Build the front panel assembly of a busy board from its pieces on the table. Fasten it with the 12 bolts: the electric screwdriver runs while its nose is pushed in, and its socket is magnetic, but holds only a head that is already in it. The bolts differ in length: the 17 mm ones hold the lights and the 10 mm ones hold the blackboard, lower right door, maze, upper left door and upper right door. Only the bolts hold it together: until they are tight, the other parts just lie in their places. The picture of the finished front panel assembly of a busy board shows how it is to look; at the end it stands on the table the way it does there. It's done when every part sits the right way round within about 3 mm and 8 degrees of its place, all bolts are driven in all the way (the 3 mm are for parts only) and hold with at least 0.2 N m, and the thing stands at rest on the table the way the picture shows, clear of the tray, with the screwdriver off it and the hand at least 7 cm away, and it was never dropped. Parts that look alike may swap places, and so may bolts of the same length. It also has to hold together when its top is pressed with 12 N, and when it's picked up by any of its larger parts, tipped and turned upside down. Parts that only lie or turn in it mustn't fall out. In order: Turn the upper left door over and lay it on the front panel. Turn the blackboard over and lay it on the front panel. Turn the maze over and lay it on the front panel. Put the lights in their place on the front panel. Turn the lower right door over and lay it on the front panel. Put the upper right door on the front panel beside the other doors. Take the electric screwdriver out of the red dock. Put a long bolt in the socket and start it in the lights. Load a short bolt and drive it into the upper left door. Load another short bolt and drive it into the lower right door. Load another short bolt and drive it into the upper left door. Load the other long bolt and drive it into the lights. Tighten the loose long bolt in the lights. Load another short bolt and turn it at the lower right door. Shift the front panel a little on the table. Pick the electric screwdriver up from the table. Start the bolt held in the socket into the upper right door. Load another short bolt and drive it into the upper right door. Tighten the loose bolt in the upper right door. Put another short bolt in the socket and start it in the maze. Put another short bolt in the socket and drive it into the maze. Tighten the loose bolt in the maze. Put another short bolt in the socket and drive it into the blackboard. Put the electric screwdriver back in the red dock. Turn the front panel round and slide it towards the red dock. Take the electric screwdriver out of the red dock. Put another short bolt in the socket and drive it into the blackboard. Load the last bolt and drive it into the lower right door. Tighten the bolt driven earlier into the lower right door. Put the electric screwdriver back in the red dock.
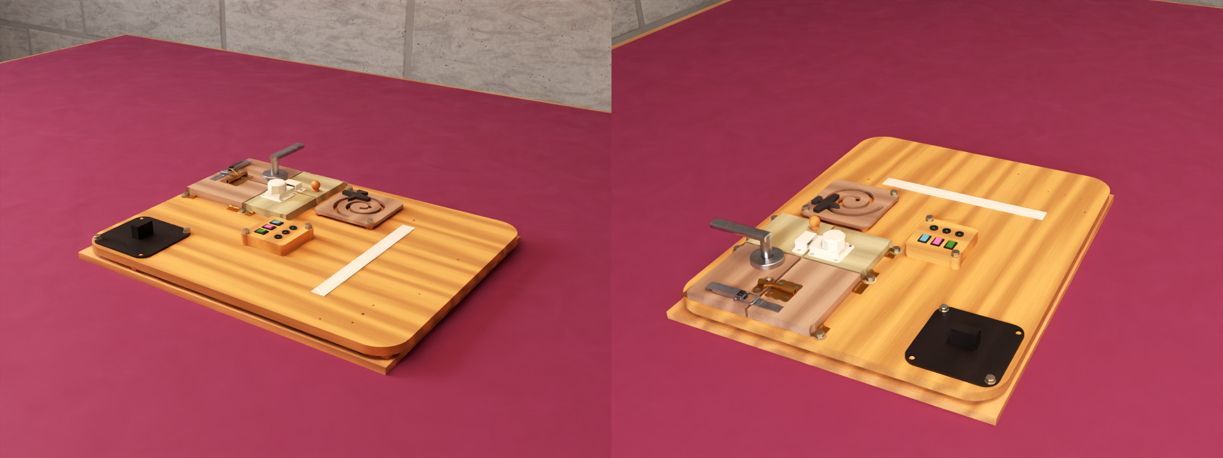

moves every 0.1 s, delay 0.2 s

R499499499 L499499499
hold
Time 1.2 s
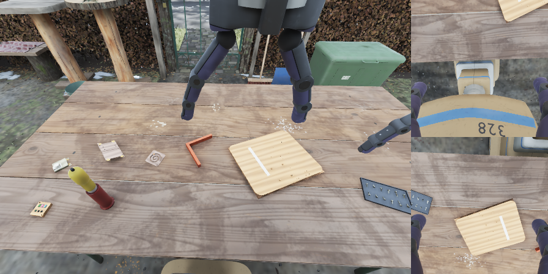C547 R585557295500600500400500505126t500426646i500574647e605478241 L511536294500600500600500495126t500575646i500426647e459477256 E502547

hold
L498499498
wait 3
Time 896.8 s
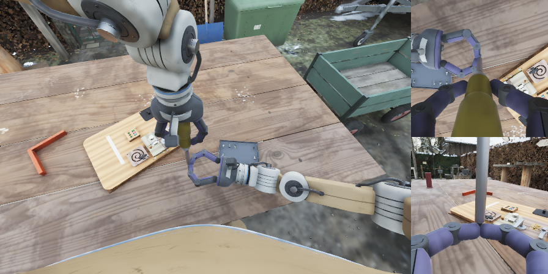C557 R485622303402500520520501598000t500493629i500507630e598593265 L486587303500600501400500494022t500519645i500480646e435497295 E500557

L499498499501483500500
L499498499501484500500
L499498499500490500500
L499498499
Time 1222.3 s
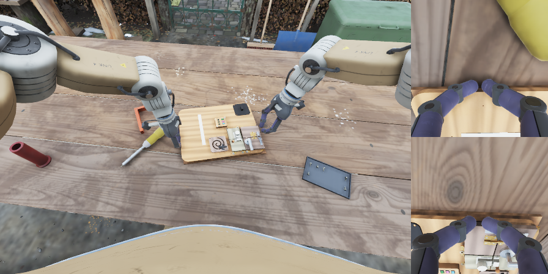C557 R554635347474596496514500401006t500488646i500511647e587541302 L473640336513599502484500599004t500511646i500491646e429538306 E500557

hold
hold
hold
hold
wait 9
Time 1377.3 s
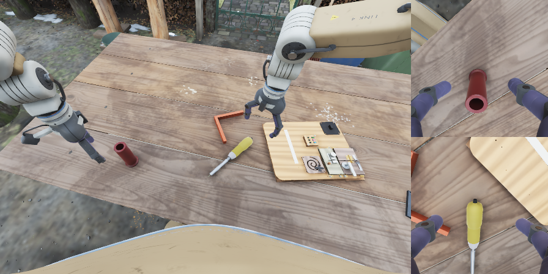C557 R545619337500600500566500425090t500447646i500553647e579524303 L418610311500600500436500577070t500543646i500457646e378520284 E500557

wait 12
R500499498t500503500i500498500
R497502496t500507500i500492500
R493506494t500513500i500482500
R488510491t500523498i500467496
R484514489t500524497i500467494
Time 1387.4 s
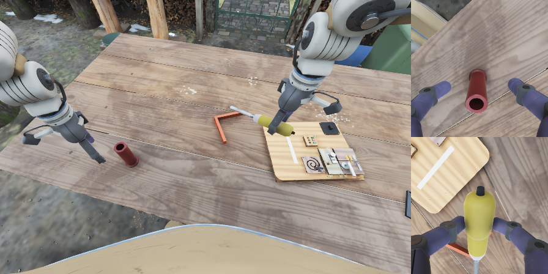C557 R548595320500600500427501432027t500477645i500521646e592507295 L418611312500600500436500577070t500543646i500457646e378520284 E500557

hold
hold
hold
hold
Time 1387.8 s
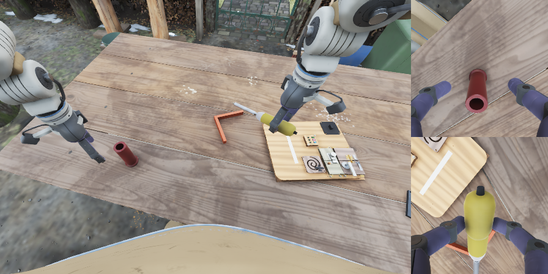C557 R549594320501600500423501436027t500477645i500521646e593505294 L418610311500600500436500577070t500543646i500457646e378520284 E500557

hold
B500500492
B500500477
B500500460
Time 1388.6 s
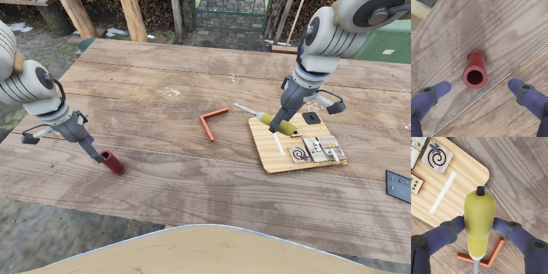C557 R549594320501600500423501436027t500477645i500521646e593505294 L418610311500600500436500577070t500543646i500457646e378520284 E500557

B500500464
B500500483
Rt500531485
hold
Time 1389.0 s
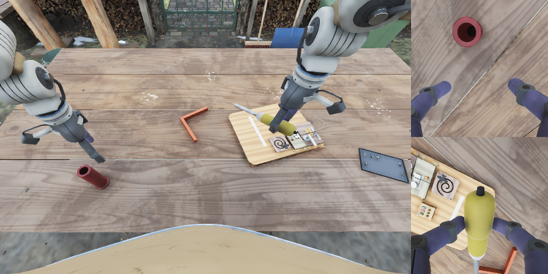C557 R549594320501600500423501436027t500477645i500521646e592505293 L418610311500600500436500577070t500543646i500457646e377519284 E500557

hold
hold
hold
hold
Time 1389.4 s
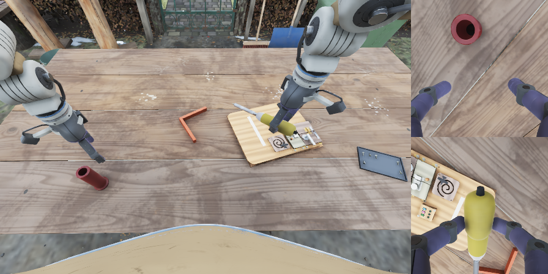C557 R549594320501600500423501436027t500477645i500521646e593505294 L418610311500600500436500577070t500543646i500457646e378520284 E500557

hold
hold
hold
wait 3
R499498499500502501500 L500495499500498500500
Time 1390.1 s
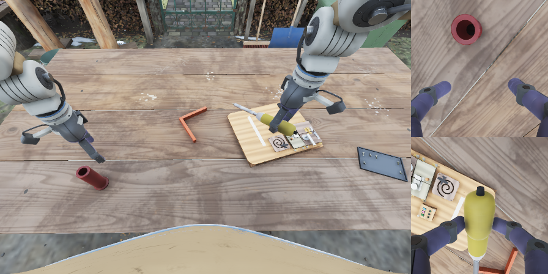C557 R549594320501600500423501436027t500477645i500521646e593505294 L418610311500600500436500577070t500543646i500457646e378520284 E500557

R496497499500504503500 L500490499500495500500t500501500i500499500
R492497499499508506500 L500483498500490500500e501489497
R488498499498511508500 L499476497500485500500t500502500i500498500e502482495
R485498499498514510500 L499471497500482500500t500501500i500499500
R483497499497516511500 L499469498500481500500t500501500i500498500e503477492
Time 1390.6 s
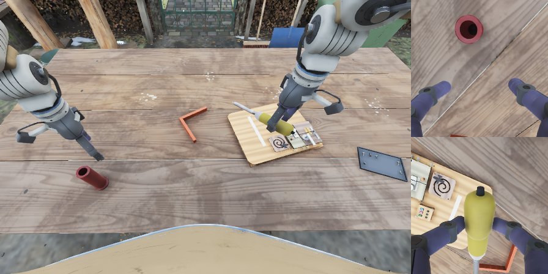C557 R547594320497600499419497441027t500477645i500521646e594506293 L418606311500600500430500571071t500544646i500457646e377517283 E500557

R482497499496517512500 L498467498500480501500t500501500e505474491
R483497500496517512500 L498466498499479501500e506473489
R483498500496516511500 L499469497499480500500t500501500
R482498500495516511500 L499472498500482500500e505482491
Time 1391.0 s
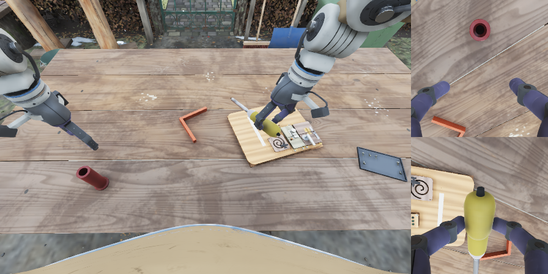C557 R539594320481598497409481462027t500477645i500521646e598511294 L417594311500600501413500549073t500545646i500455646e378508278 E500557

R482497499495517512500 L499478499500487500500
R482497499494516512500 L499485499499491500500e506487496
R482497500494515512500 L500491498
R482497500493516512500
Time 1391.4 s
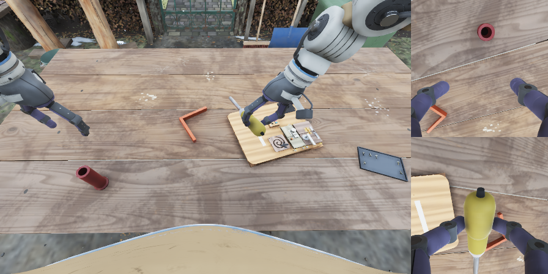C557 R531593321464593497407464487027t500477645i500521646e602517294 L416582310500600500403500524075t500546646i500455646e379499273 E500557

R482497499492515512500
R482498499492515512500
R482498499492514511500
R482498499491514511500
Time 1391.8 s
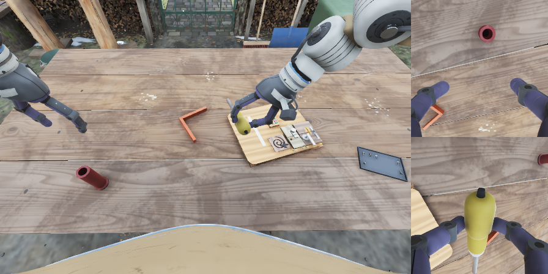C557 R522592321448586497415449513027t500477645i500521646e605524293 L416580310500600499402500521075t500546646i500455646e379497272 E500557

R482498500491514512500
R482498500490514512500
R483497499490513512500
R482498499489513512500e501517499
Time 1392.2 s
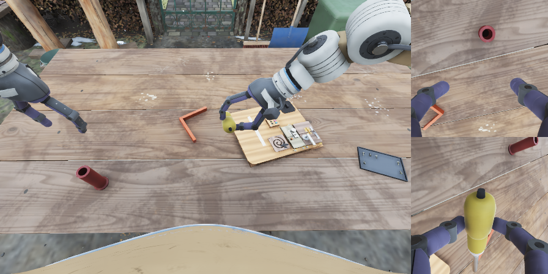C557 R515592322436577498427441534027t500477645i500521646e607532293 L416580310500600499402500521075t500546646i500455646e379497272 E500557

R482498499489512512500
R482499499489512512500
R482500499488512512500
R482498499488511512500
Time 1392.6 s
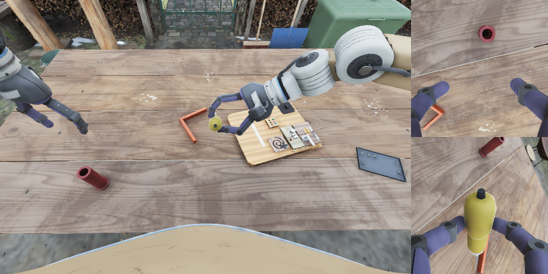C557 R506593322423563501449437559027t500477645i500521646e608541293 L416581310500600499402500521075t500546646i500455646e379498273 E500557

R482498499488510513500
R482498499488510513500
R482498499488510512500i500457473
R482498499487509512500
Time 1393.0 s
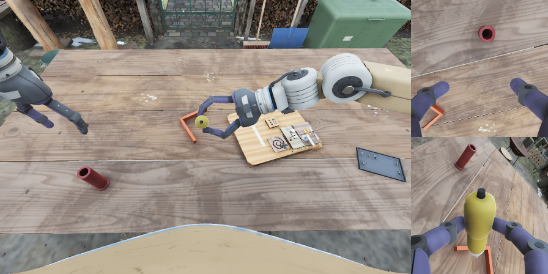C557 R497593322413549504472443577027t500477645i500521646e607551292 L416581310500600499402500521075t500546646i500455646e379498273 E500557

R481499499487508513500
R480499500486508514500e490525498
R482498500487508513500
R482499499486507513500
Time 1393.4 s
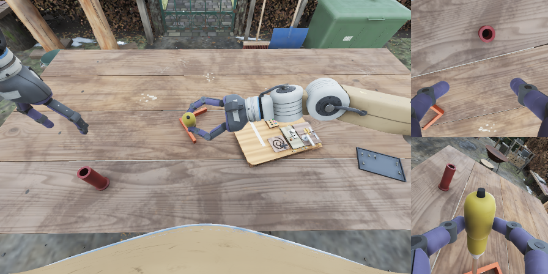C557 R488593323406533508493457590027t500477645i500521646e604561290 L416581310500600499402500521075t500546646i500455646e379498273 E500557

R482498499487507513500
R481498498486506514500 L501499499
R483498498487505513500
R484498499488505512500
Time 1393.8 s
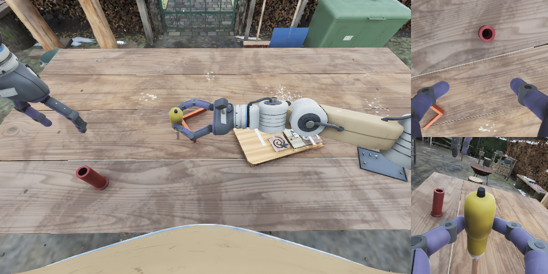C557 R480591323402517514510477597027t500477645i500521646e599571288 L416580310500600499402500521075t500546646i500455646e380497272 E500557

R488498499491504509500
R493498498494503506500
R497498498497501504500
hold
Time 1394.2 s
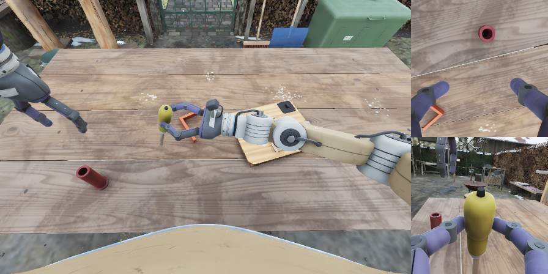C557 R473591323402503519518496598027t500477645i500521646e592580285 L416580310500600499402500521075t500546646i500455646e380497273 E500557

hold
hold
hold
hold
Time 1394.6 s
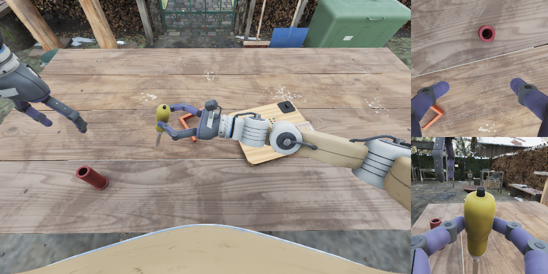C557 R472591323402501519519500598027t500477645i500521646e591582284 L416580310500600499402500521075t500546646i500455646e380497273 E500557

hold
hold
hold
hold
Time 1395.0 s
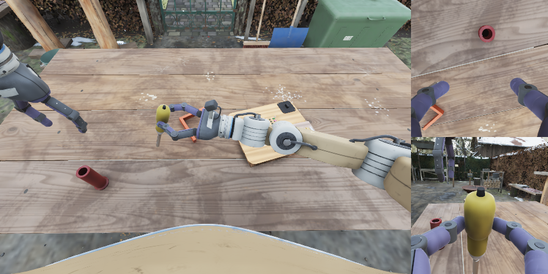C557 R472591323402501519519500598027t500477645i500521646e591582284 L416580310500600499402500521075t500546646i500455646e380497273 E500557

hold
hold
hold
hold
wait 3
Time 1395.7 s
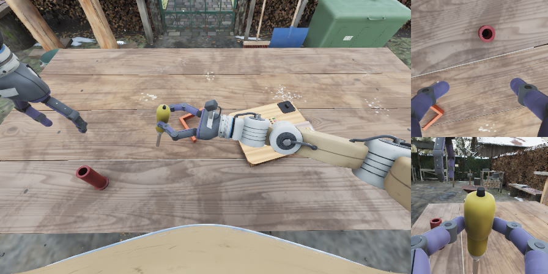C557 R472591323402501519519500598027t500477645i500521646e591582284 L416580310500600499402500521075t500546646i500455646e380497273 E500557

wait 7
Rt500531486
hold
hold
hold
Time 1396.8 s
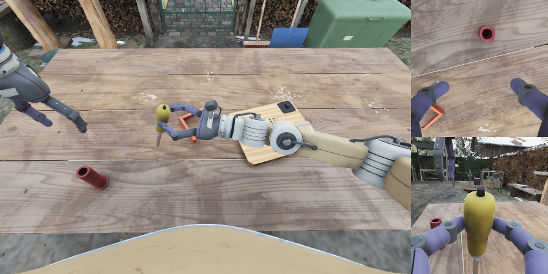C557 R472591323402501519519500598027t500477645i500521646e591582284 L416580310500600499402500521075t500546646i500455646e380497273 E500557

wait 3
R501498499500500499500
R501498499499500497500
R501498499499500495500
R501497499499500493500
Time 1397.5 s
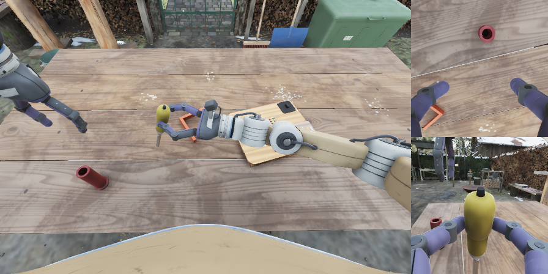C557 R472591323402501519519500598027t500477645i500521646e591581284 L416580310500600499402500521075t500546646i500455646e380497273 E500557

R501497499499500491500
R501497499498501491500
R501497499498500491500
R501497499498500490500
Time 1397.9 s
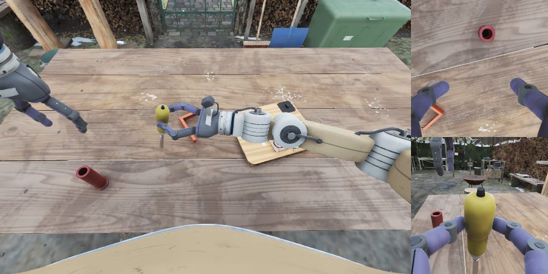C557 R472591323403512519519500598027t500477645i500521646e592577287 L416580310500600499402500521075t500546646i500455646e380497273 E500557

R500496499499500491500e497481512
R500496499499500493500
R501497499499500495500
R502498499499500496500
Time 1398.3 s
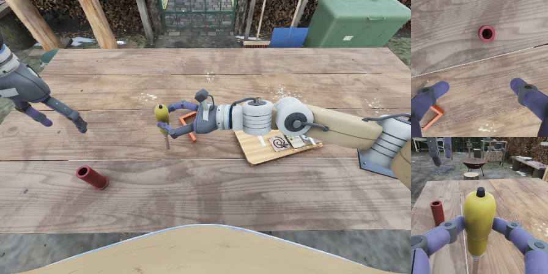C557 R472591323405524519520500598027t500477645i500521646e592571291 L416580310500600499402500521075t500546646i500455646e380497273 E500557

hold
hold
hold
hold
